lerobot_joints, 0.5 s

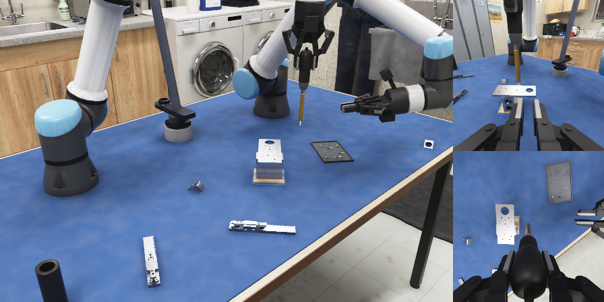R joints 42 22 66 87 90 -93, 452 110 332, -1 0 -100, 71 71 0, 35. L joints -10 37 80 37 55 6, 530 230 192, -69 -70 -15, -71 70 0, 12. Camera 1119 -760 592, -68 59 -44, 67 75 -1
{"right_j1.pos": 41.7, "right_j2.pos": 21.6, "right_j3.pos": 66.4, "right_j4.pos": 87.5, "right_j5.pos": 89.9, "right_j6.pos": -93.3, "right_grip.pos": 41, "left_j1.pos": -10.3, "left_j2.pos": 36.9, "left_j3.pos": 80.0, "left_j4.pos": 37.3, "left_j5.pos": 55.5, "left_j6.pos": 5.8, "left_grip.pos": 14}

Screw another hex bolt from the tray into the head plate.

{"right_j1.pos": 38.8, "right_j2.pos": 11.0, "right_j3.pos": 85.6, "right_j4.pos": 96.7, "right_j5.pos": 89.8, "right_j6.pos": -96.2, "right_grip.pos": 29, "left_j1.pos": -10.4, "left_j2.pos": 37.1, "left_j3.pos": 79.6, "left_j4.pos": 37.0, "left_j5.pos": 55.6, "left_j6.pos": 5.7, "left_grip.pos": 14}
